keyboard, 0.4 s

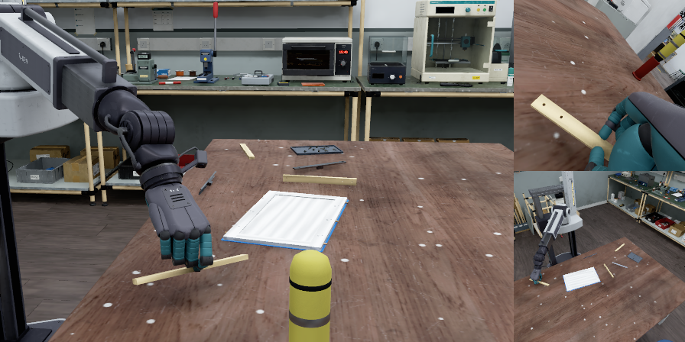R -100 370 786, 0 100 0, 54 0 -84, 0, tips 18 35 104, 19 60 104, 7 33 70, -8 28 65, -17 31 57. Base. Camera 1165, 0 26 97, 100 0 0

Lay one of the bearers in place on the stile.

> r44 w1
